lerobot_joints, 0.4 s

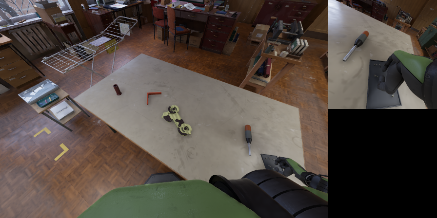R joints -49 65 53 24 102, 171 -667 786, 11 20 -97, 80 -60 -3, 6, tips 17 32 106, 18 62 108, 6 44 74, -10 40 66. Torso joints 760. Base. Head -5 54. Camera 123 -7 1505, 59 -5 -81, -9 -100 0
{"j1.pos": -49.1, "j2.pos": 65.2, "j3.pos": 53.0, "j4.pos": 24.0, "j5.pos": 102.2, "grip.pos": 6, "thumb_x.pos": 17.5, "thumb_y.pos": 31.7, "thumb_z.pos": 106.0, "index_x.pos": 18.1, "index_y.pos": 61.9, "index_z.pos": 108.0, "middle_x.pos": 6.1, "middle_y.pos": 43.6, "middle_z.pos": 74.1, "ring_x.pos": -9.9, "ring_y.pos": 40.4, "ring_z.pos": 66.4, "t1.pos": 759.6, "forward.pos": 0.0, "left.pos": 0.0, "turn_left.pos": 0.0, "pan.pos": -4.9, "tilt.pos": 53.9}

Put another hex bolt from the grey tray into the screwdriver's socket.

{"j1.pos": -48.5, "j2.pos": 64.1, "j3.pos": 56.1, "j4.pos": 18.1, "j5.pos": 100.7, "grip.pos": 6, "thumb_x.pos": 17.5, "thumb_y.pos": 30.7, "thumb_z.pos": 106.2, "index_x.pos": 18.0, "index_y.pos": 61.9, "index_z.pos": 108.0, "middle_x.pos": 6.1, "middle_y.pos": 43.0, "middle_z.pos": 73.8, "ring_x.pos": -9.9, "ring_y.pos": 40.4, "ring_z.pos": 65.9, "t1.pos": 759.6, "forward.pos": 0.0, "left.pos": 0.0, "turn_left.pos": 0.0, "pan.pos": -5.0, "tilt.pos": 53.9}
